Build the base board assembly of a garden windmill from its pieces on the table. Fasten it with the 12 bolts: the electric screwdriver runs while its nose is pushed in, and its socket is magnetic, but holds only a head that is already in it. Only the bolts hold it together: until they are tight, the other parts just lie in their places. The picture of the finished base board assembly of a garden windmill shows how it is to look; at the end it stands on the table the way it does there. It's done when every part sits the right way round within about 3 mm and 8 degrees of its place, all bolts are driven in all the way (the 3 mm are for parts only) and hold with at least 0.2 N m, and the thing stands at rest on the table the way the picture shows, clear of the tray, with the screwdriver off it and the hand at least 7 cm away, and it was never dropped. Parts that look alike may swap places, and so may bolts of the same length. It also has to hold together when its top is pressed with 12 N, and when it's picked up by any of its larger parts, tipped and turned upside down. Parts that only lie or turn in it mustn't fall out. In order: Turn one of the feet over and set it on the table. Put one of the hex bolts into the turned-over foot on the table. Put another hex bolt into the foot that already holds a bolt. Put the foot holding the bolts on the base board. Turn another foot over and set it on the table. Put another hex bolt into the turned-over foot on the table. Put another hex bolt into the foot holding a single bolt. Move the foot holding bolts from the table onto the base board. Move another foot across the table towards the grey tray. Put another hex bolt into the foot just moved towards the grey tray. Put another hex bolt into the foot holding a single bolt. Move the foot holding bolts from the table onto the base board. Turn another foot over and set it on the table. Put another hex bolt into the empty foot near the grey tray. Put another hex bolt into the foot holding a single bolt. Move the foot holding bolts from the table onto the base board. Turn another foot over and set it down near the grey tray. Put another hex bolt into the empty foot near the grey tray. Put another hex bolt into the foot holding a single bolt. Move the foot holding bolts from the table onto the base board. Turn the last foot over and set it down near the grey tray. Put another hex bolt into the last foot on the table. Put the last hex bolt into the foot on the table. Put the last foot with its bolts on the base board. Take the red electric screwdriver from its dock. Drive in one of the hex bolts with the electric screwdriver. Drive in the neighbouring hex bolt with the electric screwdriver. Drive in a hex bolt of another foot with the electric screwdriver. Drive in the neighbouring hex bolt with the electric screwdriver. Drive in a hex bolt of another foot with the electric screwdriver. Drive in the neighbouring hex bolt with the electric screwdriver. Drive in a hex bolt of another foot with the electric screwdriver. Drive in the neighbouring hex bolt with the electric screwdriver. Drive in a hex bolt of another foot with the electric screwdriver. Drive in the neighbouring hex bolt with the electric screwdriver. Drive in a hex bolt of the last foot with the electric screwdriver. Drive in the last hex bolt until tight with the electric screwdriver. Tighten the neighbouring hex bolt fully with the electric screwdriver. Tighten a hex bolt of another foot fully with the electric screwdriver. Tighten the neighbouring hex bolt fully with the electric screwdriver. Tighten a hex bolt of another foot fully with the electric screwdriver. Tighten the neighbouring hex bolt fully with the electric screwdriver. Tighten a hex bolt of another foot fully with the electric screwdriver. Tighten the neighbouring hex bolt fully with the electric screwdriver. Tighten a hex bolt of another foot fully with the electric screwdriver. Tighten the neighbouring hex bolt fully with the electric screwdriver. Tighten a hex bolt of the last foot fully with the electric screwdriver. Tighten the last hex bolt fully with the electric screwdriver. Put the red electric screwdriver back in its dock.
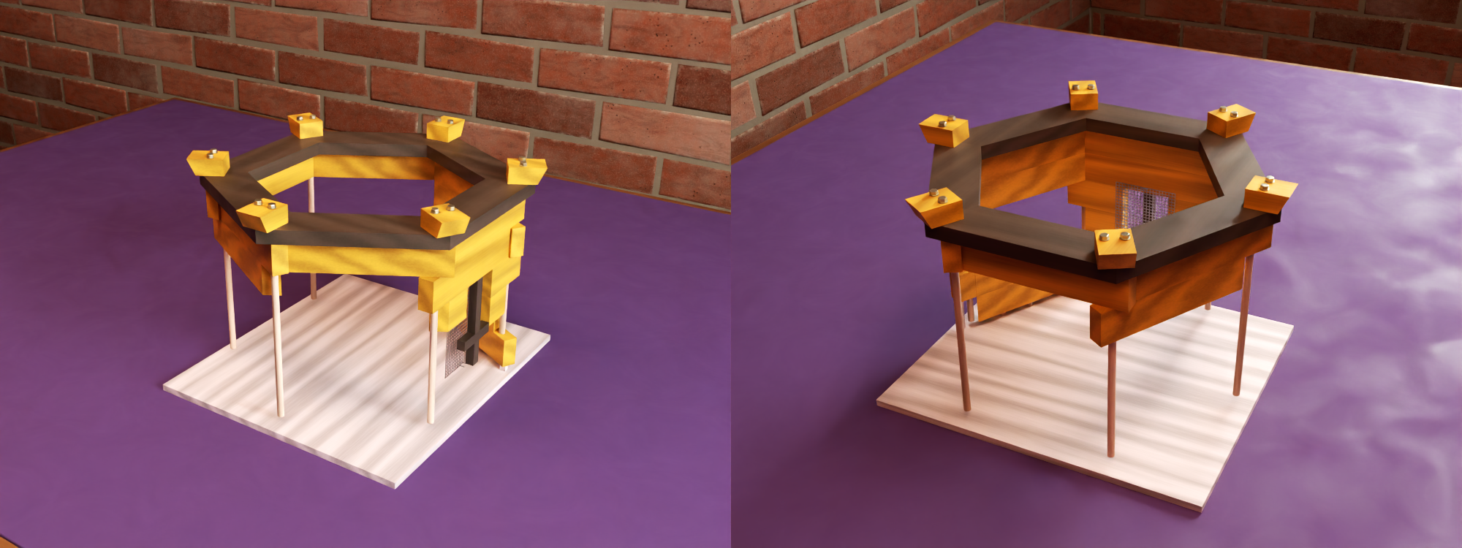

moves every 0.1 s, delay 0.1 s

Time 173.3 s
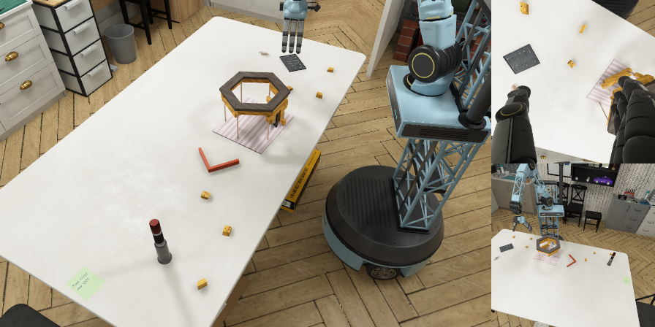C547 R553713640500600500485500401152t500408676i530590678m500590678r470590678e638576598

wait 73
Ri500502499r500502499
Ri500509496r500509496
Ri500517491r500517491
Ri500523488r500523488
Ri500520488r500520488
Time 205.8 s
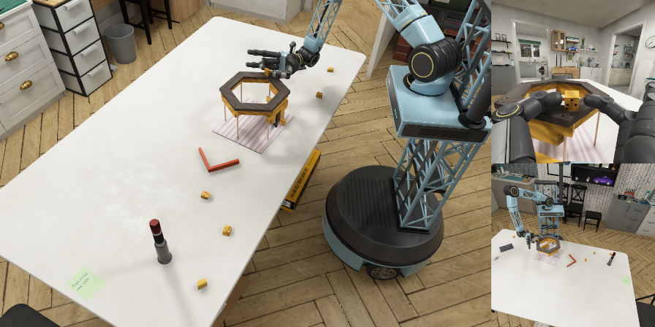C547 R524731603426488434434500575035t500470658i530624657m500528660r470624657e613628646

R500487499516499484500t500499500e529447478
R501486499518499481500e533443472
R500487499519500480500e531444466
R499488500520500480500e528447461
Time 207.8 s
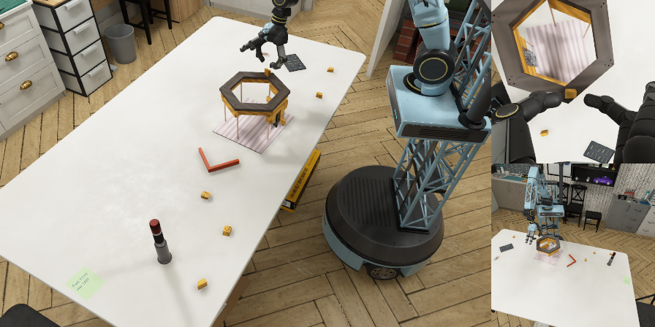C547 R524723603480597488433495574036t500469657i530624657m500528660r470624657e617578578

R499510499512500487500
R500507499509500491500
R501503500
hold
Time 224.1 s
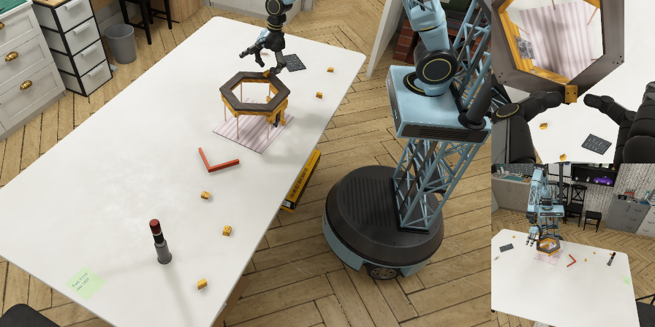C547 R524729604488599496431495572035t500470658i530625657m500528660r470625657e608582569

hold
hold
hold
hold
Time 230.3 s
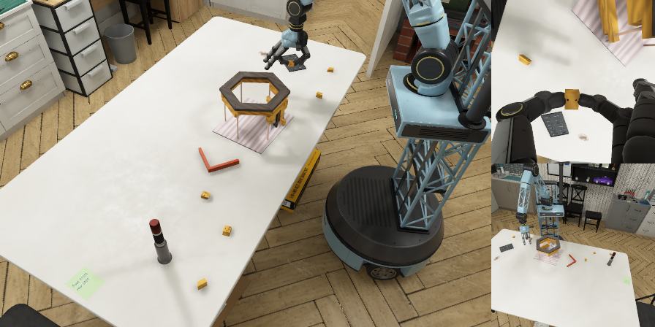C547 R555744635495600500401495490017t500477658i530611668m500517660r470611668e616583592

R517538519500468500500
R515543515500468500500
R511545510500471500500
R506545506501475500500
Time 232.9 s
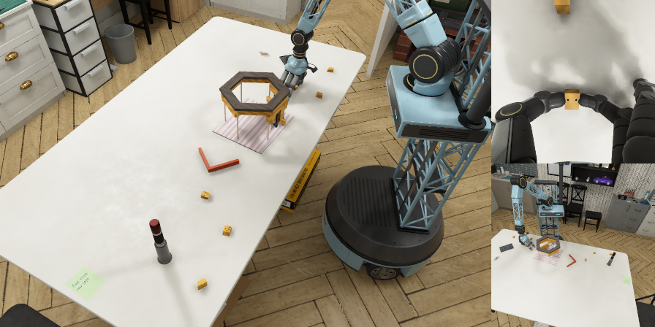C547 R562783644496600497436495423019t500476658i530611668m500518660r470611668e607609625

Rt500492500i500505496m500509500r500505496
Rt500493500i500507495r500507495
Rt500495501i500513490m500506500r500512491
Rt500497501
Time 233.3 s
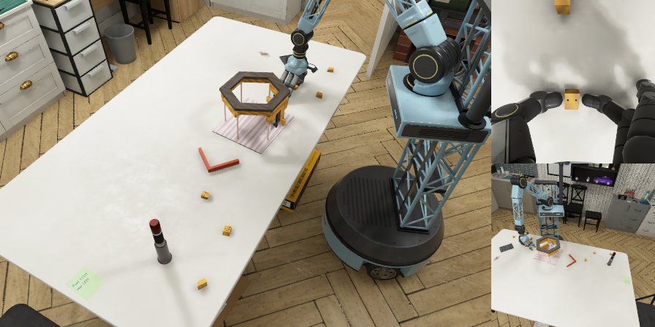C547 R563784644497600497436495423033t500469657i530616664m500526660r470616664e607609625

Ri500506495r500506495
hold
Ri500501499r500501499
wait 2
Rr500502498
hold
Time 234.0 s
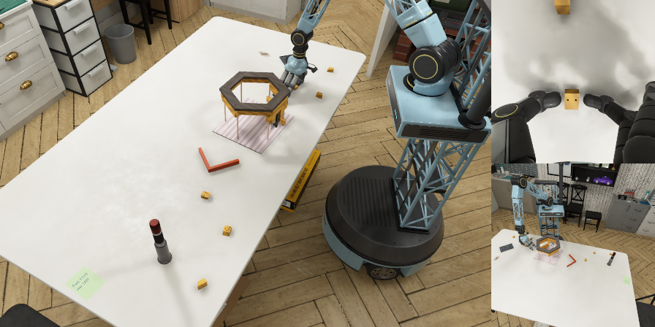C547 R563783644497600497436496423036t500468658i530624657m500527660r470623659e607608625

hold
Rt500500501
hold
hold
hold
hold
hold
Rt500501500
Rt500501500
Rt500501500
Rt500500499
Rt500500499
Rt500499500
hold
Rt500500501
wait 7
Rt500499500
hold
hold
hold
R500497500
R499491501
R499485506500498500500t500504501m500497500r500502498
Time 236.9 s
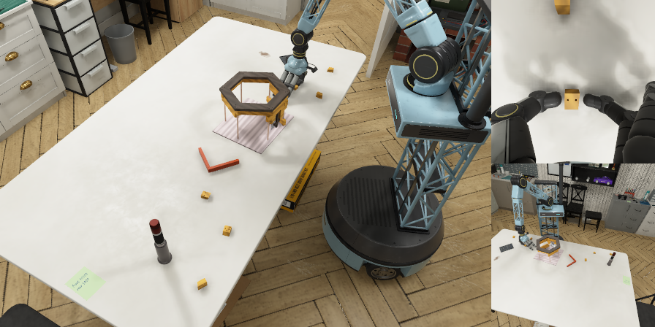C547 R563783644497600497436496423036t500468658i530624657m500527660r470623659e607608625

R499480515500494500500t500507500m500493500
R499478527500489500500t500511500m500490500
R498478539500482500500t500511500m500495500
R497480545500476500500t500509500m500495500
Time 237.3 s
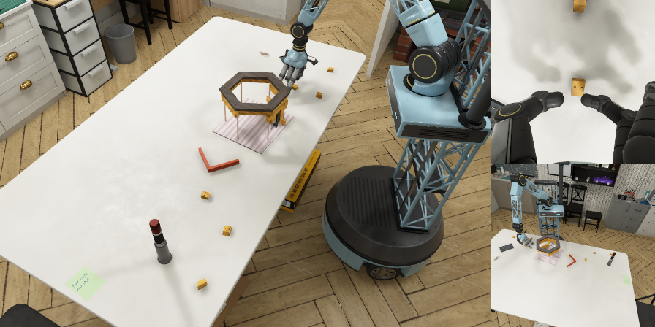C547 R562774652497600497445496416021t500476658i530625657m500520660r470622659e616605628

R496482546500472500500t500497499m500498499r500502498
R496484546500470500500t500497499i500495504m500495499r500499500
R496485546501469499500t500497499i500493506m500495499r500498502
R496486548501470500500i500493506m500496499r500498502
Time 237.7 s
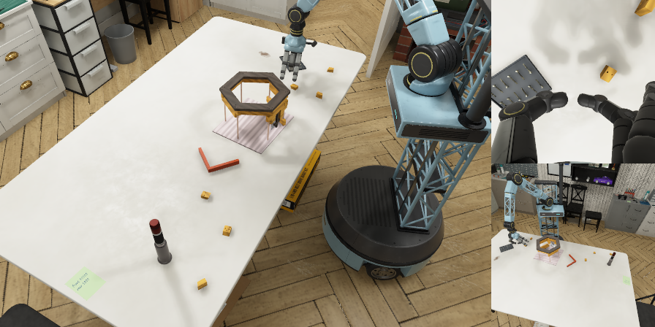C547 R561768669499600496479496402016t500478658i530624658m500517660r470621660e624607637

R495486549500472500500t500501499i500492506m500497499r500499501
R497488548500476500500t500502500
R497494541501483500500t500502500i500495503
R498500530501490500500i500497502r500499501
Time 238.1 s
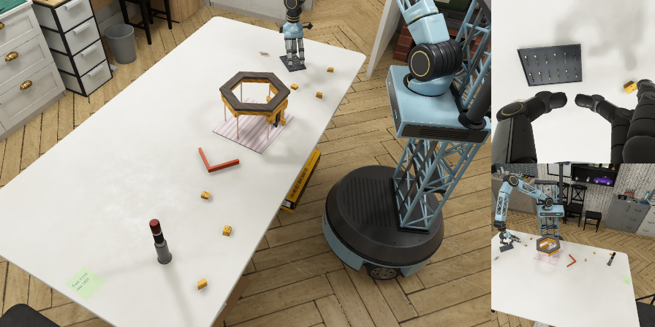C547 R560762689501600496520496402011t500478657i530614665m500513659r470618663e632615647

R498506517t500502500i500498502
R499509508501499501500
hold
Rt500503500i500512490m500503501r500505495
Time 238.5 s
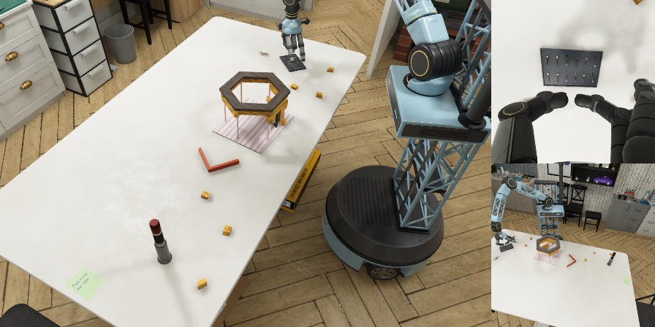C547 R559764698501600496529496404009t500480657i530612667m500512659r470617664e633620651

R500499500500500500500i500512491
R500500500i500511491r500507494
Rm500501501
hold
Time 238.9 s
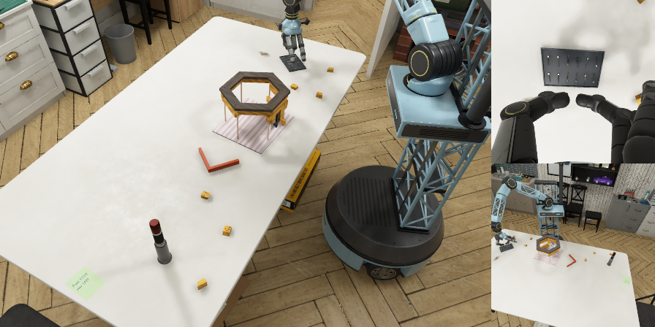C547 R559764698501600497529497404009t500482657i530622659m500515659r470622659e633620652

Ri500501499
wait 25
R500495500
R501491498
R503498492500499500500
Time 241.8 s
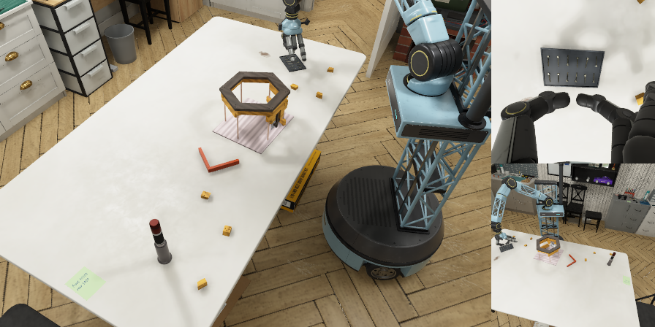C547 R559763698501600497529497404009t500483657i530624657m500515660r470625657e633620651

R505510485500497500500
R506521484500495500500
R505523486500494500500
R504520489500496500500
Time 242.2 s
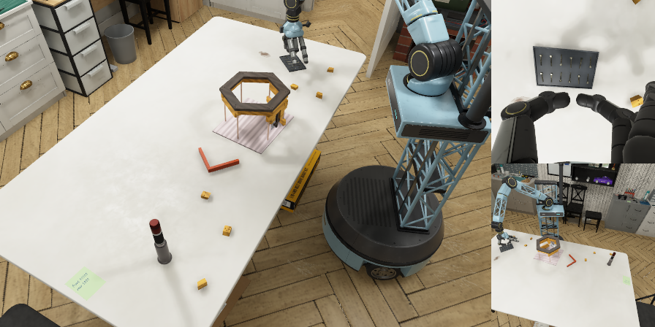C547 R561766693501600497533497406009t500483657i530624657m500515660r470625657e633619651

R503515491500497500500
R502508495
hold
R500500499
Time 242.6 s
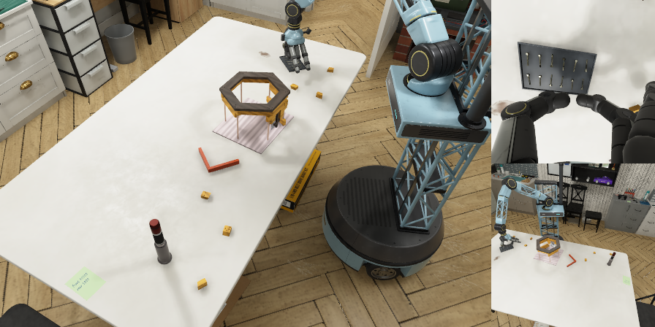C547 R562773690501600497538497407009t500483657i530624657m500515660r470625657e632621652

hold
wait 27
R502503501
R504508502
R506512503501500500500
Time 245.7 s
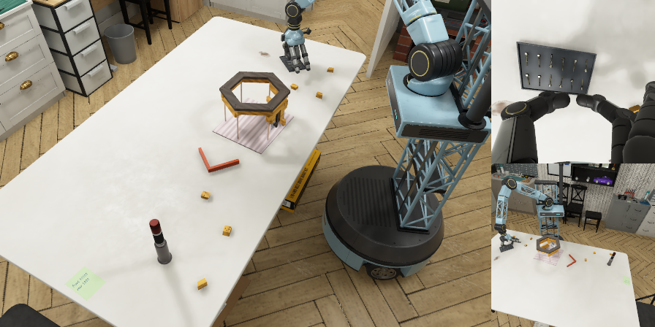C547 R562774690501600497538497407009t500483657i530624657m500515660r470625657e632622652

R507514503
R505512502
R503511502501501500500
R501508501
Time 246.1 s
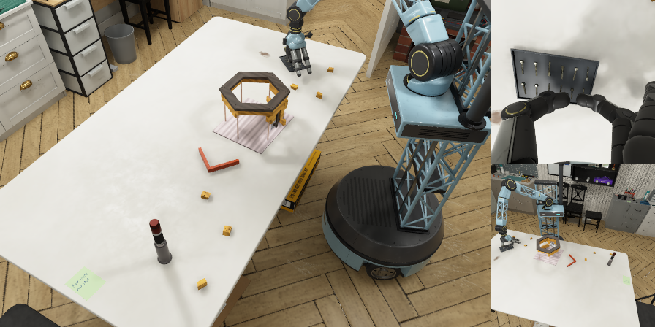C547 R565779691501600498538497407009t500483657i530624657m500515660r470625657e632624653

R500507499
R500505499
R500504499
R500502500
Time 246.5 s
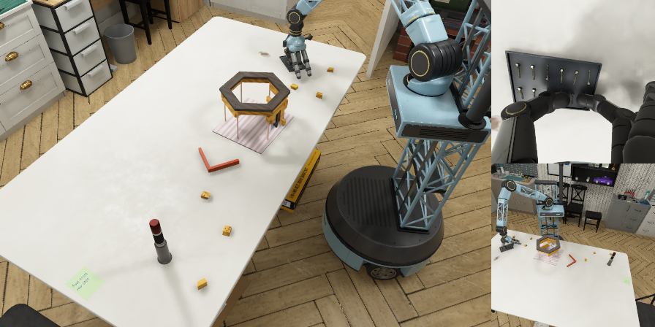C547 R565782691501600498537498407009t500483657i530624657m500515660r470625657e630626654

R500502500
hold
Rt500500501
hold
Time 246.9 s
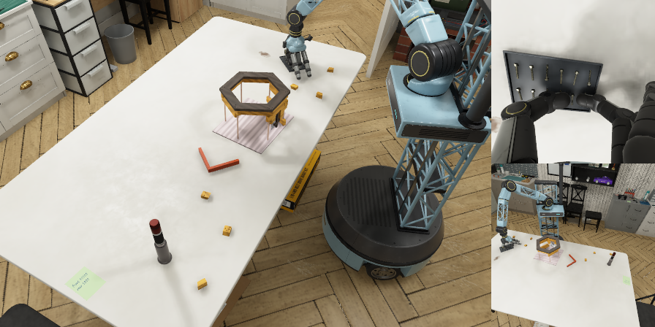C547 R565783691501600499537498407009t500483657i530624657m500515660r470625657e630626654

hold
Rt500499501
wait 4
Rt500498501
R501501500
hold
R501501501t500498502
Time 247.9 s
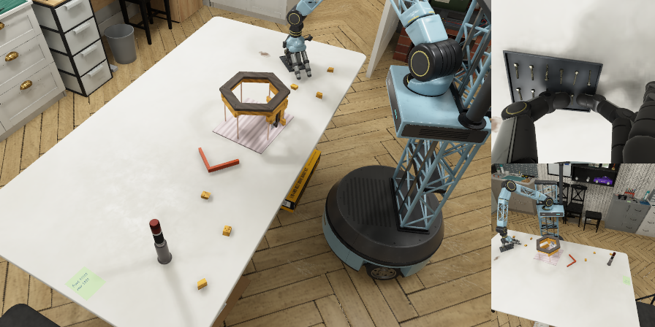C547 R565783691501600499537498407009t500483658i530624657m500515660r470625657e630626654

hold
hold
hold
Rt500499501
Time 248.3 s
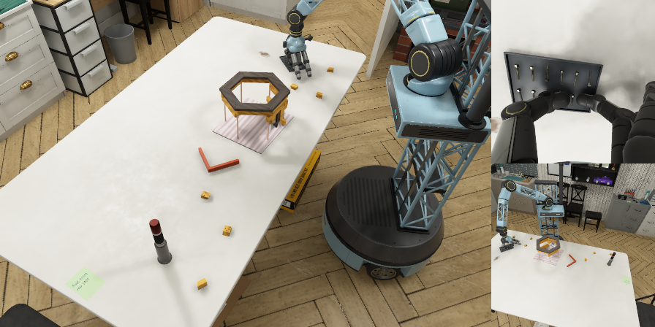C547 R565782691501600499537499407010t500482658i530624657m500515660r470625657e630626654

hold
hold
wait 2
Rt500501500m500499500
Rt500505500m500495500
